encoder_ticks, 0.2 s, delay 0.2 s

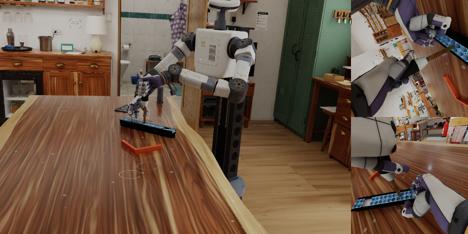R joints 46 14 -57 75 35 -38 70, 660 75 57, 4 71 -70, 100 -6 0, 21, tips 17 22 106, 17 72 107, 6 44 74, -10 40 66, -21 39 59. L joints 51 31 -57 97 10 -54 -28, 710 134 186, 81 44 -40, -43 90 11, 0, tips 67 -95 78, 21 -32 80, 6 -27 65, -11 -25 58, -27 -27 53. Torso joints 664. Base. Camera 1687 1488 574, -64 -72 -28, -76 65 5
2567,2206,1396,2899,2444,1615,2843,21,17,22,106,17,72,107,6,44,74,-10,40,66,-21,39,59,2632,2399,1403,3157,2157,1437,1729,0,67,-95,78,21,-32,80,6,-27,65,-11,-25,58,-27,-27,53,664,0,0,2048

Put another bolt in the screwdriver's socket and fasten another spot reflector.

2567,2206,1396,2900,2444,1615,2843,21,17,22,106,17,73,107,6,44,74,-10,40,66,-22,39,58,2631,2397,1402,3164,2153,1430,1731,0,65,-95,80,22,-31,76,5,-30,61,-11,-28,54,-27,-28,52,664,0,0,2048
